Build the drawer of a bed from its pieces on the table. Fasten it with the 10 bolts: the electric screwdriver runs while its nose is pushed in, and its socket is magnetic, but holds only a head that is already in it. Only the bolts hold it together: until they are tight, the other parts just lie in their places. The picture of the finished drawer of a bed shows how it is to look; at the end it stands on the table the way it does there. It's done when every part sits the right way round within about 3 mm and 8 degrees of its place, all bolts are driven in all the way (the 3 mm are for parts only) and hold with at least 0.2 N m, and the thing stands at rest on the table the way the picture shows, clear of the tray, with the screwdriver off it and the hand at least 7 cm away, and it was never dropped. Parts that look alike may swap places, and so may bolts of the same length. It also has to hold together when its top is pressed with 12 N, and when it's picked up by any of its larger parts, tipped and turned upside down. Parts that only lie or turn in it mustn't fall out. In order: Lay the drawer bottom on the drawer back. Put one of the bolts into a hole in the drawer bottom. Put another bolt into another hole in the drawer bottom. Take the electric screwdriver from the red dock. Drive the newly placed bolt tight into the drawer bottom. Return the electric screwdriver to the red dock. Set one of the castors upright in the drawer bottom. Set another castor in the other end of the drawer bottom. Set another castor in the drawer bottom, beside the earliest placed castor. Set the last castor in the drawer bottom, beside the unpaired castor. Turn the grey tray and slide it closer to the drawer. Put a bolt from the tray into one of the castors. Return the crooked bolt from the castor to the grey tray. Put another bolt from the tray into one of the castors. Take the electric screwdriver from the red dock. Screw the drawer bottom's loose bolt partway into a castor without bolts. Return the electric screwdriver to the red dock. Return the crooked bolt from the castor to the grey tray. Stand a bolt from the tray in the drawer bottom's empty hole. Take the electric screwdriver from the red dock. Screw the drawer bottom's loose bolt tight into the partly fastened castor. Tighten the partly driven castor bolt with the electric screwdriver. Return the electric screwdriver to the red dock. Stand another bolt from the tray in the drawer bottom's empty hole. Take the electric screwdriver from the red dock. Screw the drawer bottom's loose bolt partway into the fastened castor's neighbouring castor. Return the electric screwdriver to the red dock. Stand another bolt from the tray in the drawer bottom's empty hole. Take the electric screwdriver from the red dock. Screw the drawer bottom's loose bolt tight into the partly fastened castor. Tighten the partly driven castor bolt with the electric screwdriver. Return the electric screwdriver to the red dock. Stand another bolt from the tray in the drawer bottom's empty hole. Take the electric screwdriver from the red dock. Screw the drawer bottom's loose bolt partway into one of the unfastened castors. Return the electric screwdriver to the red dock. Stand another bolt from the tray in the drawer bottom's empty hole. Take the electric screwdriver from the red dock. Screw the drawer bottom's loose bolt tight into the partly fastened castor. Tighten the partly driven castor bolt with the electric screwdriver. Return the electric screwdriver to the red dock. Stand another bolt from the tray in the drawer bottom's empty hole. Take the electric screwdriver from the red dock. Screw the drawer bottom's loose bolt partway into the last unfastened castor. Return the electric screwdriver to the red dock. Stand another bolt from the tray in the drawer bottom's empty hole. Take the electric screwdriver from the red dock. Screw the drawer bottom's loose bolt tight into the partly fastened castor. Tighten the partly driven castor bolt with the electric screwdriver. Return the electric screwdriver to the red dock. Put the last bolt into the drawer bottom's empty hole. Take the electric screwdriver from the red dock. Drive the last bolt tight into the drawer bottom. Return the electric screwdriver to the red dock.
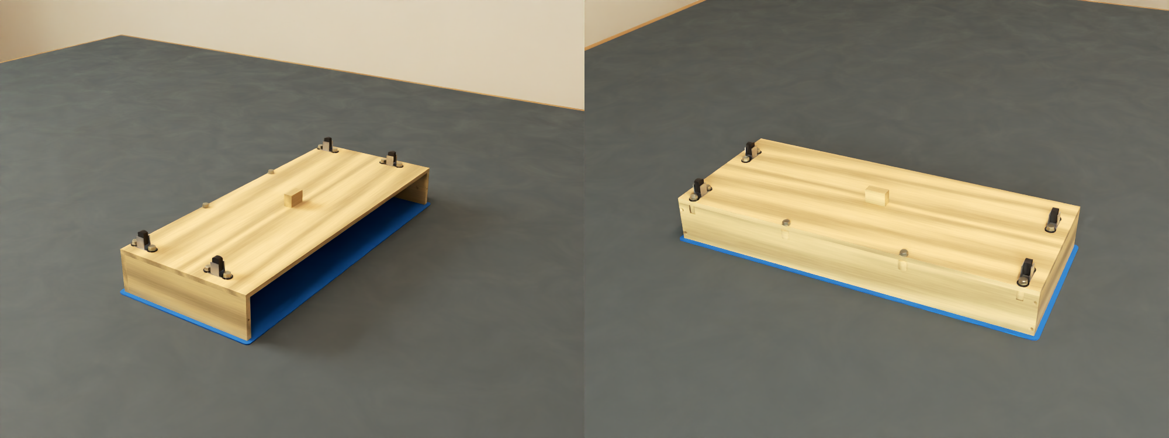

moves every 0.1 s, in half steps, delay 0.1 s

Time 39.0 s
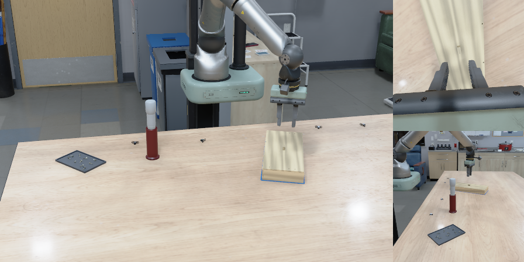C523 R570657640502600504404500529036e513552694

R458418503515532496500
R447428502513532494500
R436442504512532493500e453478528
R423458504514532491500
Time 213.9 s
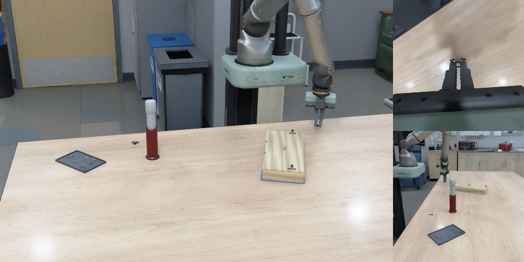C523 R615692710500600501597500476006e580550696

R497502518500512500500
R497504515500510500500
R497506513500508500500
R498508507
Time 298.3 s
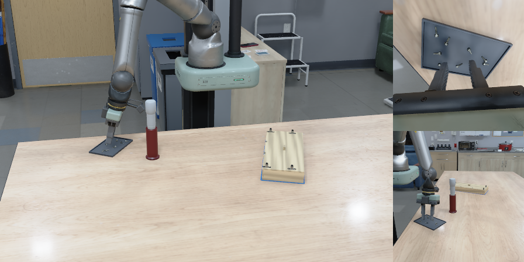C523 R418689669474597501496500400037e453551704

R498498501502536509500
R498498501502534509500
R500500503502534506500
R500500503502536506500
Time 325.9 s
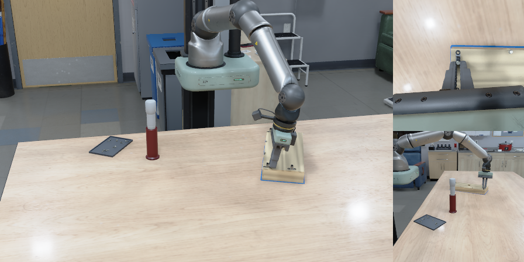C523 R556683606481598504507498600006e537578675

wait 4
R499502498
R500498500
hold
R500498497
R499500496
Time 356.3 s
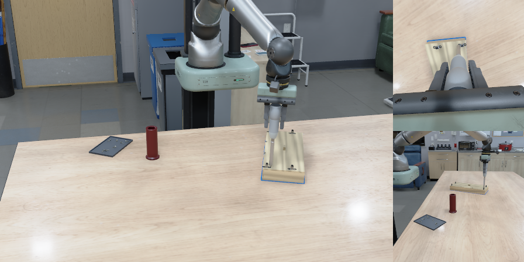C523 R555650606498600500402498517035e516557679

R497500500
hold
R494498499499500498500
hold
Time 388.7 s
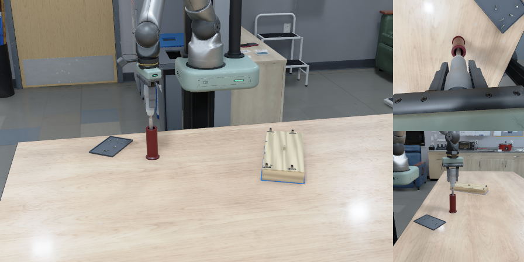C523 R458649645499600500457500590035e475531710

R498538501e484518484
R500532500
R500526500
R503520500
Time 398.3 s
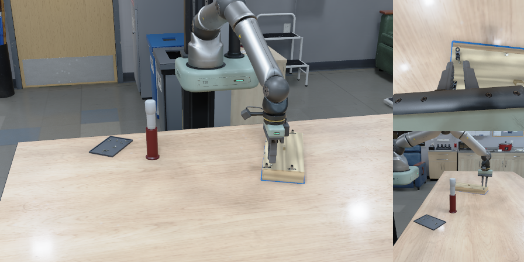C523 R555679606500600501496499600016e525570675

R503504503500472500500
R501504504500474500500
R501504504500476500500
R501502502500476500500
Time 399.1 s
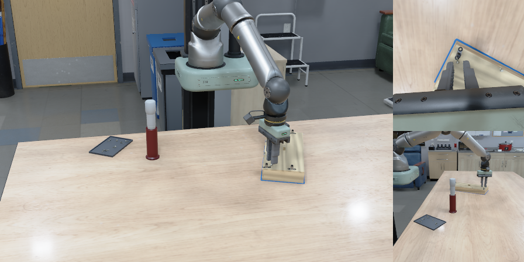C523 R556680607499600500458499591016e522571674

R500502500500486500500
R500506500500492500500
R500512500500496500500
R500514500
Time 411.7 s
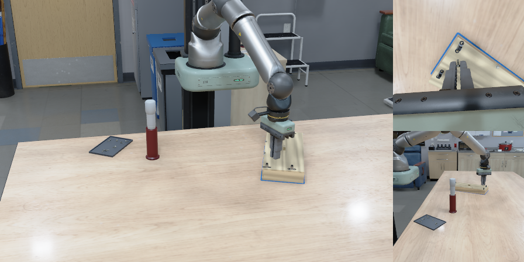C523 R558674609499600500450500586006e522567676

R500420500500494500500
R494408502498490501500
R488404505498484501500
R476408512500480503500
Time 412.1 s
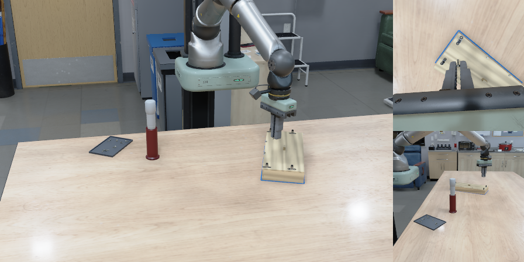C523 R557655609499600499443500582006e519555681

R463412521500480503500
R445424527498480504500
R431438533497478503500e449440545
R420456538498478501500
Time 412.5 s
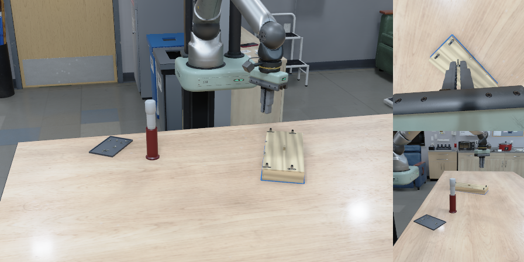C523 R545638615497600496430501572006e511541691

R411470540500478503500
R411484540500478503500
R412494541497478503500
R409496541497478503500
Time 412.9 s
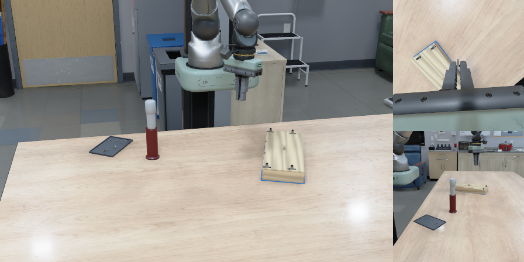C523 R526633623496600494419500559006e500531701

R408496539498478501500
R407500541498480501500
R405502542497480503500e456478547
R407500541497478503500
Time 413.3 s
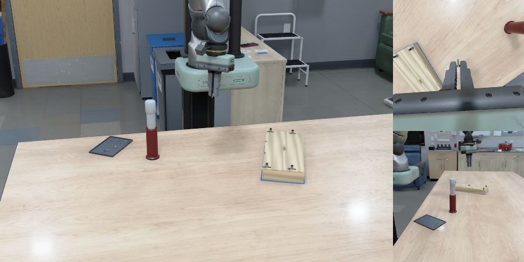C523 R505633632496600491411500545006e491525711

R408500539498478501500
R409498541498478501500
R411498540497478503500
R411500540496480501500
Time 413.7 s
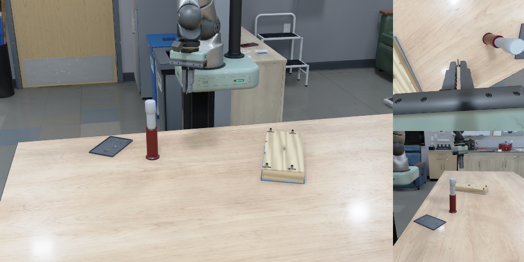C523 R487633640496599489405500530006e484522719

R411502543496480501500
R409502544497478503500
R409502541498478501500e458498540
R408500539497478500500
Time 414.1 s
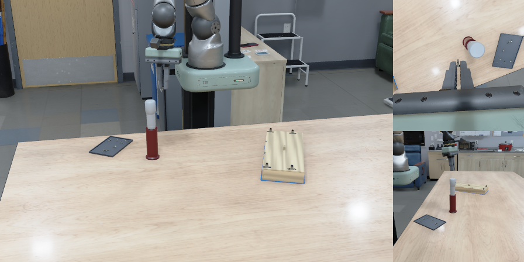C523 R465633650498599485401500512006e475520730

R405502542497478500500
R408504542496478501500
R411506543496478501500
R412514544497478500500
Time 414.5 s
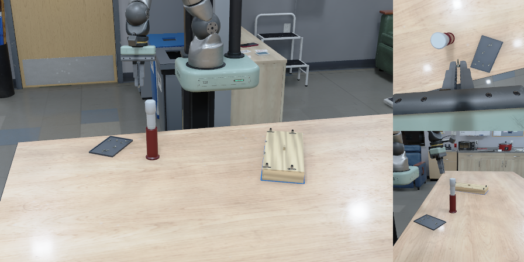C523 R444634659501598482400500495006e466521739

R415524542497478500500
R421542536497478500500
R430556532496478501500
R442572524496480501500e425552515
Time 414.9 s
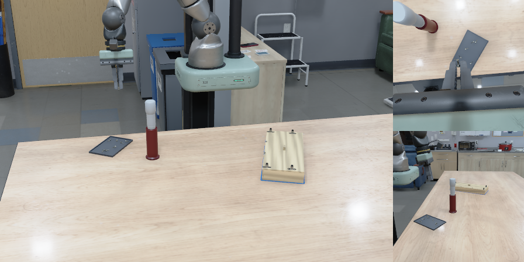C523 R428641667504598480402500480006e456526743

R454584520497480500500
R469592513496478498500
R484596506496480498500
R493598504497484500500
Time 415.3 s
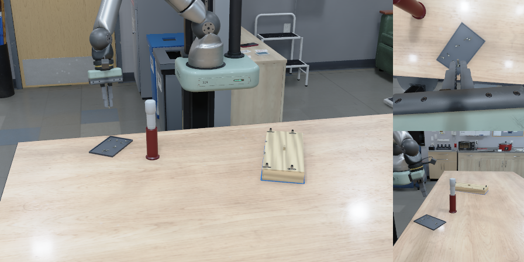C523 R419663670509597479407501463006e437542744

R497596500498486501500
R500584500498492501500
R500570503498496501500
R500554503
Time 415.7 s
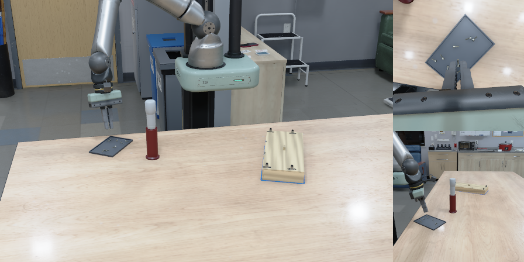C523 R419682671511597478410500456006e429554739

R500540500500500500500
R502520499
R502506499
hold
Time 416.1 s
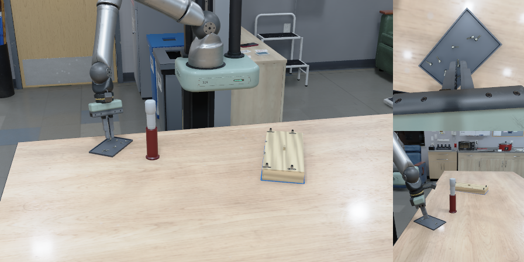C523 R419687670511597478410500456006e428558736

hold
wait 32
R500506500
R500516500
R500522500
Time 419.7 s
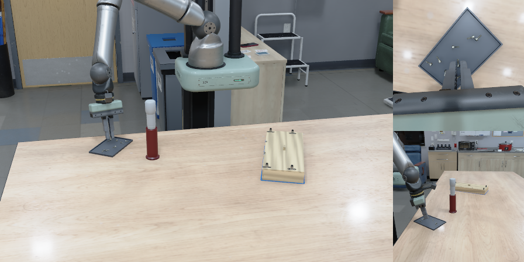C523 R419689671511597478410500456006e427559736

R500522497
R500516497
R500510497
R502506499
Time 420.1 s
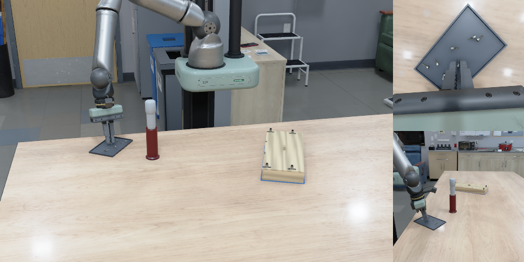C523 R419692670511597478410500456006e426561734

hold
hold
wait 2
R498500501500500500515
R500500500500500500506
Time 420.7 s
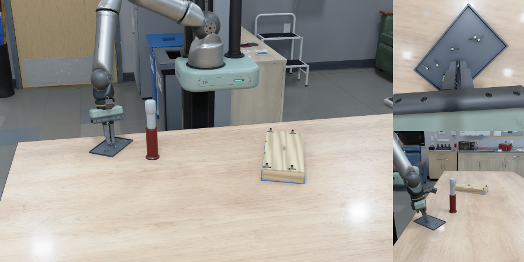C523 R419693670511597478410500456006e426562734

hold
R502494499
R500488500
R501484502
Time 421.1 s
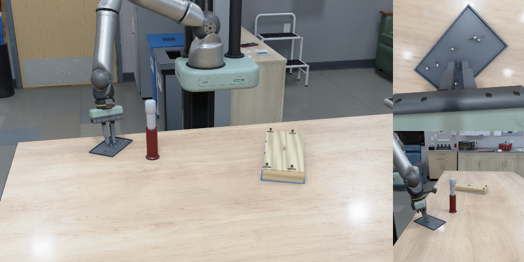C523 R419692670511597478410500456012e427561734

R501482502500500500514
R500482500
R502486499
R502492499
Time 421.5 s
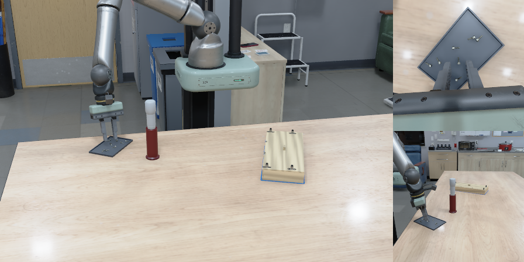C523 R419688670510597478410500456026e428558735

R500494500
hold
hold
hold
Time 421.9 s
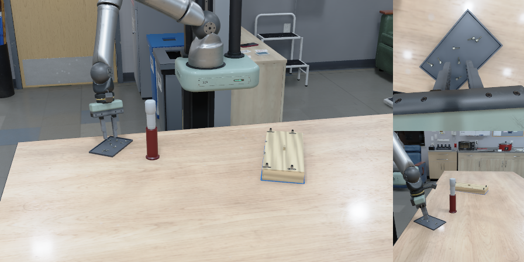C523 R419687670511597478410500456026e428557736

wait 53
R500498500500500500510
R500494500503506500500
R501492502507512502500
R504494502511518504500
R504496502514524504500
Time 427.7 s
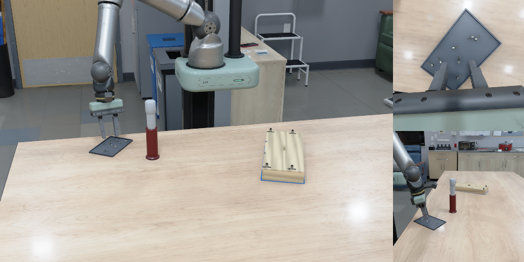C523 R420686670508598481408500462036e432554731

R504496502514528504500
R504498502515530503500
R504498502517532504500
R504498502518532503500
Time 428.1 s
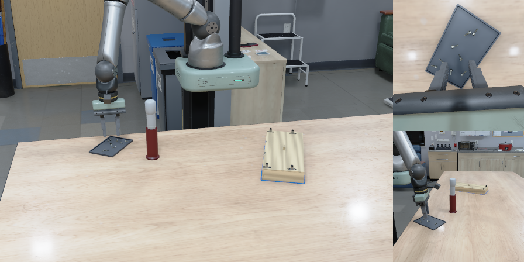C523 R421685671502600491401501483036e440551721

R507498502517532502500
R505500503516530500500
R504500502517530499500
R504498502519530498500
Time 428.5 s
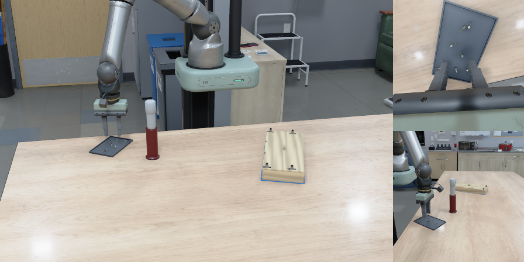C523 R422685672501600503400500507036e445551713

R504498502517530496500
R506500501517532496500
R506500501516532494500
R504500499516530494500
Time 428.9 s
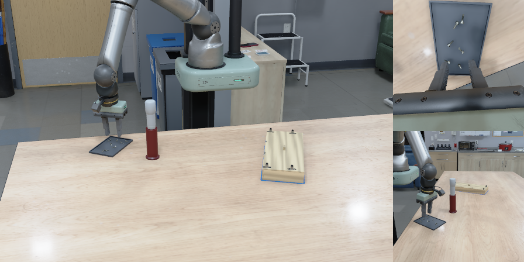C523 R423685672506599516405501531036e447554708

R501500502515530493500
R503500500515530493500
R504498502514530491500e486524496
R506500501512530490500
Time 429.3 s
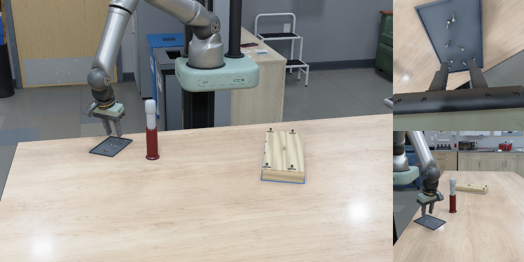C523 R424684672516596525415500553036e446559705

R503500500514532489500
R504500499514532489500
R503500500511530488500
R501500502511530488500
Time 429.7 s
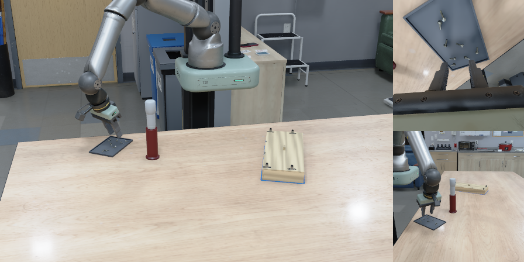C523 R425684672530591529430501572036e442565705

R503498500510532487500
R506500501509532485500
R503500500509530485500
R503500500509530485500
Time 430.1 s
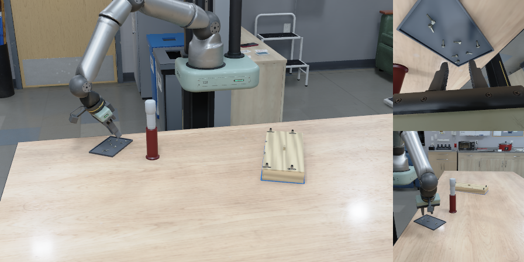C523 R426684672546585526449501586036e438570706

R501498502507532484500
R503500503506532485500
R503500500504530483500
R503500500504530483500
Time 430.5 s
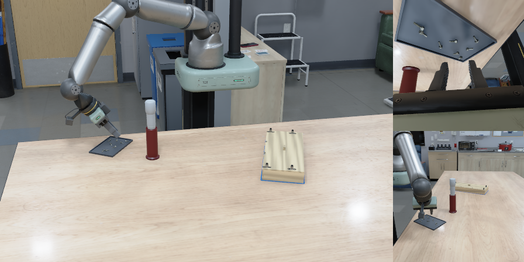C523 R426684672560578518471500596036e433575709

R502500499503532485500
R503500500502532483500
R503500500500530482500
R503500500499530483500
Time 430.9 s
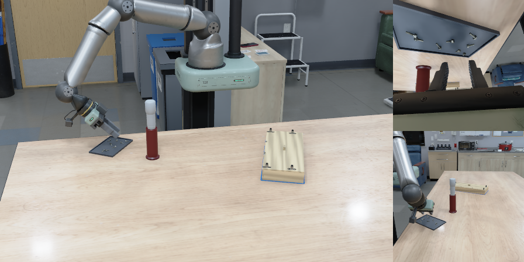C523 R427684672573569503495500600036e428579715

R503500500499532483500
R501500502499532483500
R500500503497532484500e476510543
R501500502494532484500
